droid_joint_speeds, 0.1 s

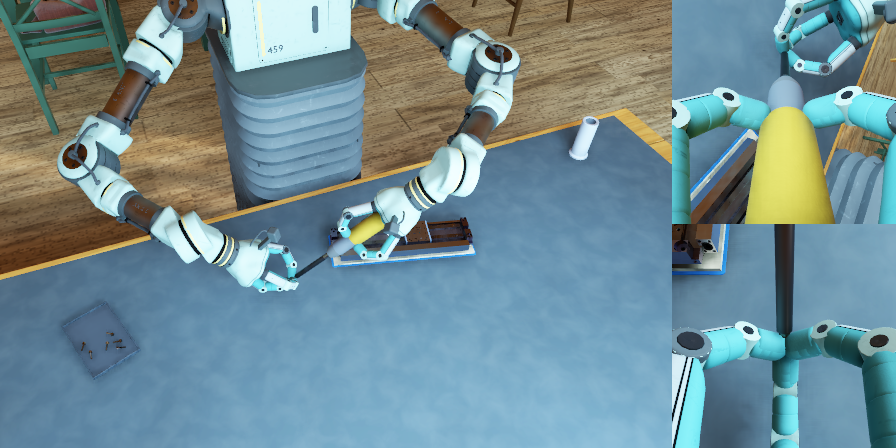R joints 45 49 -58 94 -98 60 -128, 520 -155 49, 19 73 -65, 76 -54 -38, 0, tips 0 -7 133, 7 4 133, -6 5 133. L joints 81 21 -91 71 -71 70 -89, 549 -43 156, -18 -73 -66, -16 -64 75, 24, tips 0 23 132, 16 -9 132, -17 -9 132. Torso joints 342. Base. Camera 1218 -331 986, -63 24 -73, 36 93 0

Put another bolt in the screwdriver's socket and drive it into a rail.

[0.32, -0.03, -0.29, 0.11, -0.48, 0.29, 0.37, 1.00, 0.000, 0.000, 0.000, 0.000, 0.000, 0.000, 0.000, 0.000, 0.000, 0.00, 0.02, -0.02, 0.03, 0.06, -0.07, 0.51, 0.94, 0.000, 0.000, 0.000, 0.000, 0.000, 0.000, 0.000, 0.000, 0.000, 0.000, 0.000, 0.000, 0.00]
